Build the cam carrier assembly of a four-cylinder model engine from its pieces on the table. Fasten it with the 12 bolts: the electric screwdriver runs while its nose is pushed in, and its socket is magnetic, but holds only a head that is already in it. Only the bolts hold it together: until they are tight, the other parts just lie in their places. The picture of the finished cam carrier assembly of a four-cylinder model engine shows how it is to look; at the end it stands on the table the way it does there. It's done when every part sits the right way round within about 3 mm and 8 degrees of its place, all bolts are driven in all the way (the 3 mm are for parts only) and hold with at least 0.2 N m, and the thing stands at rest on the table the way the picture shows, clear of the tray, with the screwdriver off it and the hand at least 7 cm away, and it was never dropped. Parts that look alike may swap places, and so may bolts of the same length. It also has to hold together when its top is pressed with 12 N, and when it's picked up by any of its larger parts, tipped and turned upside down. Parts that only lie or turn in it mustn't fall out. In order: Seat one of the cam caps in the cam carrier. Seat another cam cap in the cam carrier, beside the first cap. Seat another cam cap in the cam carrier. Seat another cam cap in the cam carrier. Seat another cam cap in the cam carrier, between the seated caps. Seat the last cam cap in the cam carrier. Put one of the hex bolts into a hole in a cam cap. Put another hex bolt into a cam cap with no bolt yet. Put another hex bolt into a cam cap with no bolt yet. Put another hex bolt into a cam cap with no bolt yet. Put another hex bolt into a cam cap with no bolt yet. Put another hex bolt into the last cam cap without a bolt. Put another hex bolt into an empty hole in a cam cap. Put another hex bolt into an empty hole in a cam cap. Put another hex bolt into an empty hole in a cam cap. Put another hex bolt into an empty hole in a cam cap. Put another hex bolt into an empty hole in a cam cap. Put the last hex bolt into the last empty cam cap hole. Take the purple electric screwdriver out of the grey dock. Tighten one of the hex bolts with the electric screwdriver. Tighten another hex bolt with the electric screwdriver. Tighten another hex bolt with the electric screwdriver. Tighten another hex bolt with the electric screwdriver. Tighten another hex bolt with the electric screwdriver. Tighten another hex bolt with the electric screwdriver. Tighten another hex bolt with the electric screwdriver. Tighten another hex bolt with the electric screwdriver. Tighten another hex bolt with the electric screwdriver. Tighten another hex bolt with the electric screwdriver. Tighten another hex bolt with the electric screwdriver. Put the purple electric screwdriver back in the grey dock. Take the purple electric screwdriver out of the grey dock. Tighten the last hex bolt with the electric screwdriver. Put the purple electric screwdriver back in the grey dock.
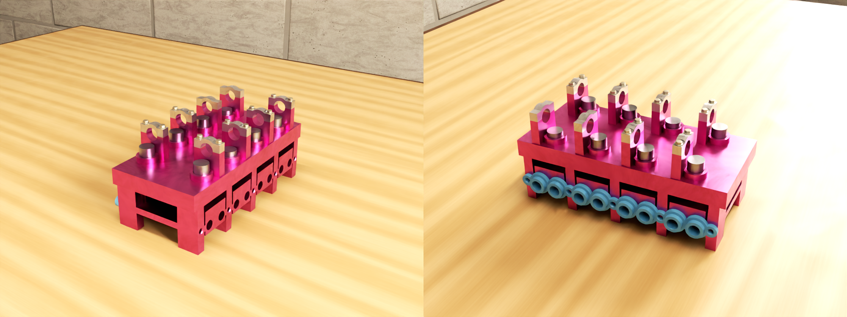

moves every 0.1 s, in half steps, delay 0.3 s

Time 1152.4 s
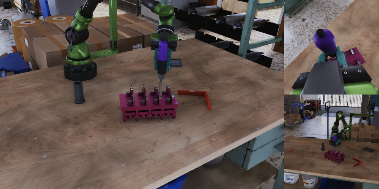C529 R519600479491569428401501513032e461537560

hold
R500508500
hold
hold
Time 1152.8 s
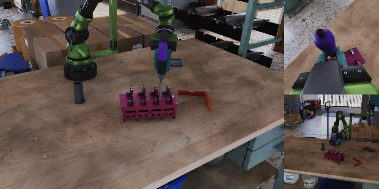C529 R519600479491568428401501513032e461537560

hold
R499508502
hold
R500508500
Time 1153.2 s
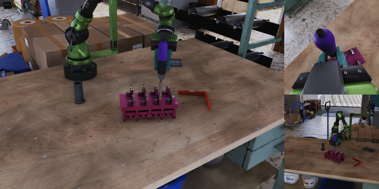C529 R519600479491569428401501513032e461537560

R500508500
hold
hold
hold
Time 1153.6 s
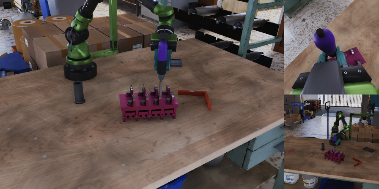C529 R519600479491569428401501513032e461537560

hold
R499508502
hold
hold
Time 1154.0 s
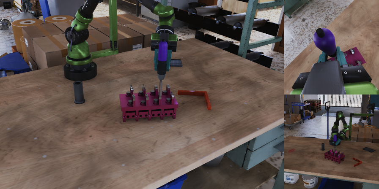C529 R519600479491569428401501513032e461537560

R500508500
hold
R500508500
hold
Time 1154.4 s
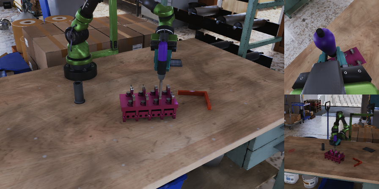C529 R519601479491569428401501513032e461537560

hold
R499508502
hold
hold
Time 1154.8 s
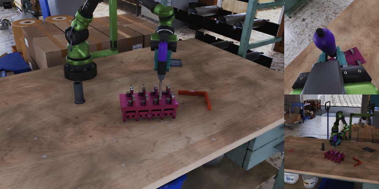C529 R519601479491569428401501513032e461537559

hold
hold
hold
hold
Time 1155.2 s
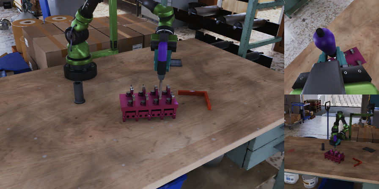C529 R519601479491568428401501513032e461537560

hold
hold
R500508500
hold
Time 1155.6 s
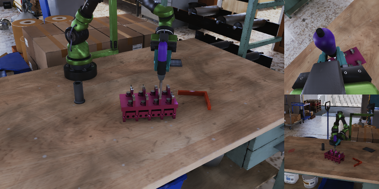C529 R519601479491568428401501513031e461537560

hold
hold
hold
hold
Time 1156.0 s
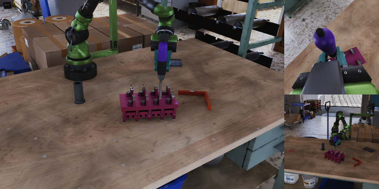C529 R519601479491569428401501513031e461537559

hold
hold
hold
hold
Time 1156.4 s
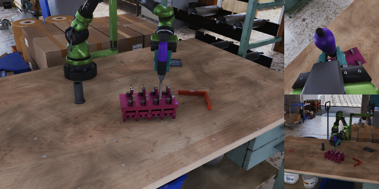C529 R519601479491569428401501513031e461537559

R499500502
R499492502
R502482501
R503468502
R515464504
R528474504
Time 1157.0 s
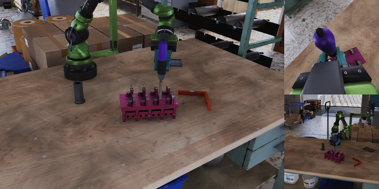C529 R519600479491569428401501513031e461537560

R536484506
R541492506
R536498506
R528502504
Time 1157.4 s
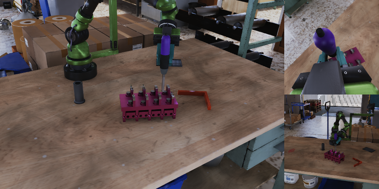C529 R523594479491569428401500513031e464539559

R519504502
R512504501
R507504501
R504504501
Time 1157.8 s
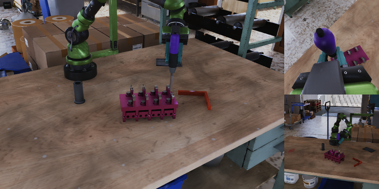C529 R530594481491569428401500513031e468542559

hold
hold
hold
hold
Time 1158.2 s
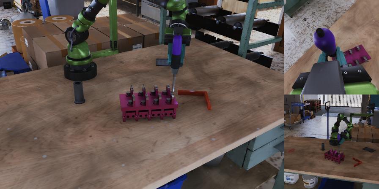C529 R531596481491569428401500513031e469543558

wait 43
R501502498e499502492
R501506496
R500506497
R500506500
R500506500
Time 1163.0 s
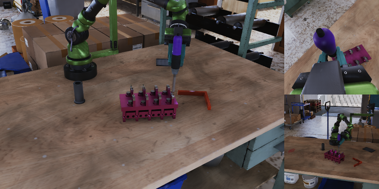C529 R531596480491569428401500513031e469543557

R500504500
R500502500
hold
R500500500
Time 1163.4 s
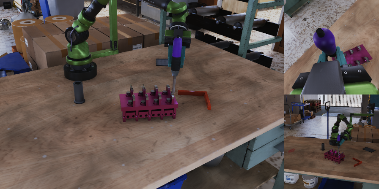C529 R531598480491569428401500513031e469543557

R500500500
R500502500
hold
hold
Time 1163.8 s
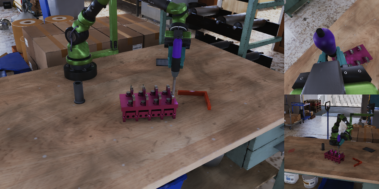C529 R531598480491569428401500513031e469543557

R500502500
hold
hold
hold
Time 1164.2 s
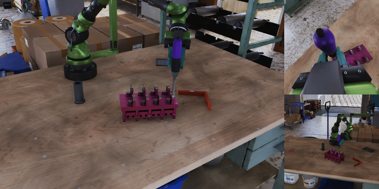C529 R531598480491569428401500513031e469543557

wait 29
R500504500
hold
R500506500
R500508500
hold
hold
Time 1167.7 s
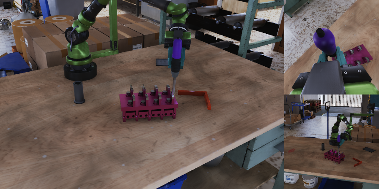C529 R531599480491569428401500513031e469543557

hold
hold
R502506501
R502508501
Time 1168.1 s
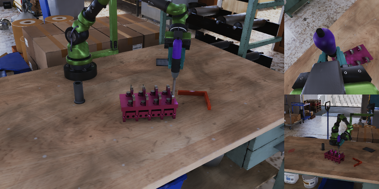C529 R531599480491569428401500513031e469544557

hold
R500510500
hold
hold
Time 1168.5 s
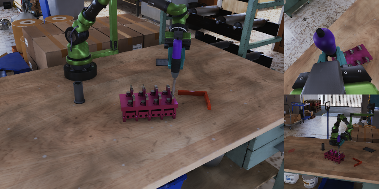C529 R531599480491569428401500513031e470544557

R500506500
hold
hold
R500508500
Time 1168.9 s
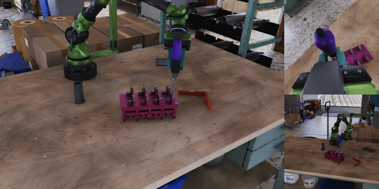C529 R531600480491569428401500513031e469544557

hold
hold
hold
hold
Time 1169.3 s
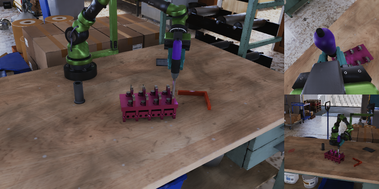C529 R531600480491569428401500513031e469544557

hold
hold
hold
R500506500
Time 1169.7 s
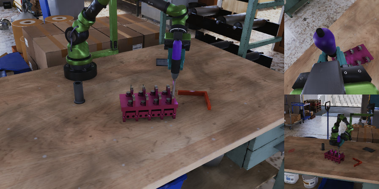C529 R531600480491569428401500513031e470544557

hold
hold
R500508500
hold
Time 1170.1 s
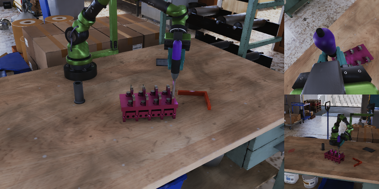C529 R531600480491569428401500513031e470544557

hold
hold
hold
hold
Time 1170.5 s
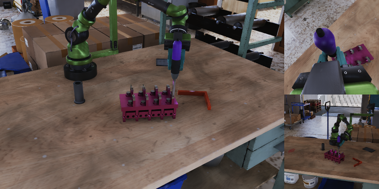C529 R531600480491569428401500513031e470544557

hold
hold
R500506500
hold
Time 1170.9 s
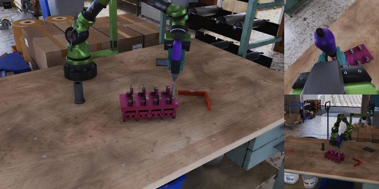C529 R531600480491569428401500513031e470544557

hold
R500506500
hold
R500508500
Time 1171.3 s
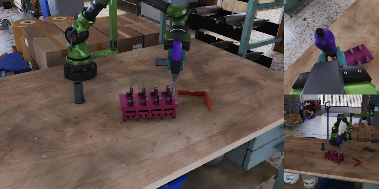C529 R531600480491569428401500513031e470544557

hold
hold
hold
hold
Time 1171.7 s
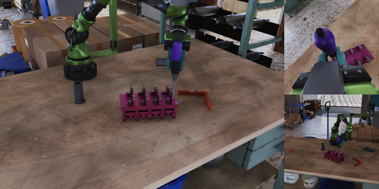C529 R531601480491569428401500513031e470544557

hold
hold
hold
R500506500
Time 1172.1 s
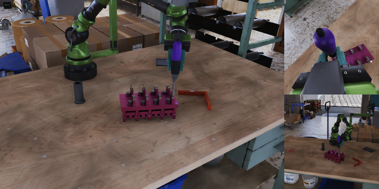C529 R531601480491569428401500513031e470544557

hold
R500508500
hold
hold
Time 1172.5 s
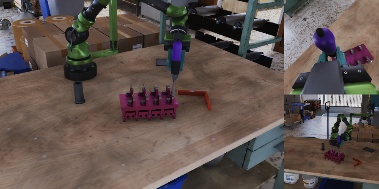C529 R531601480491569428401500513031e470544557

hold
hold
hold
R498506499
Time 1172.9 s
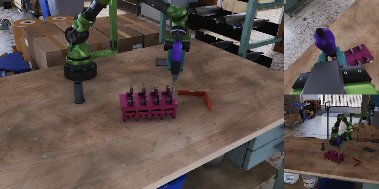C529 R531601480491569428401500513031e470544557

hold
R500508500
hold
hold
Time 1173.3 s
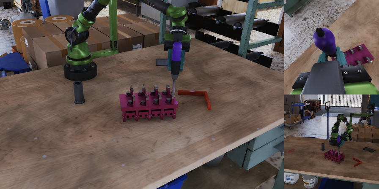C529 R531601480491569428401500513031e470544557

hold
hold
hold
hold
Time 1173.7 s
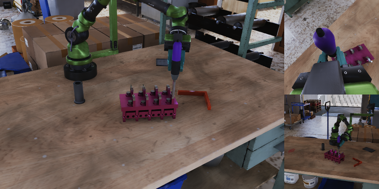C529 R531601480491569428401500513031e470544557

hold
hold
hold
hold
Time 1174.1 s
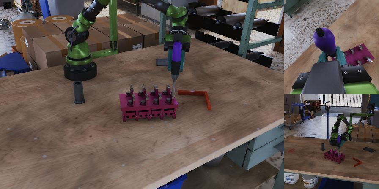C529 R531601480491569428401500513031e470544557

hold
hold
hold
hold
hold
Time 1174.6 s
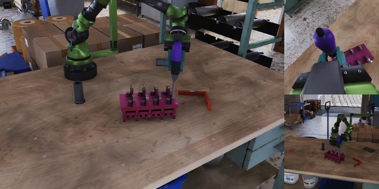C529 R531601480491569428401500513031e470544557

hold
hold
hold
hold
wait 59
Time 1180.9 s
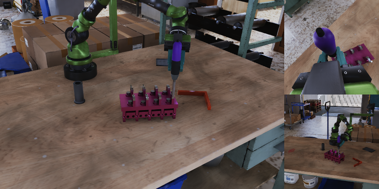C529 R531601480491569428401500513031e470544557

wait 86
R500502500
R500494500
R500484500
R500474500
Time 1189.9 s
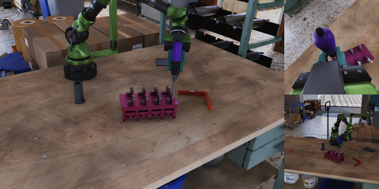C529 R531601480491569428401500513031e470544557

R499464507
R499470517
R498482522
R497492520
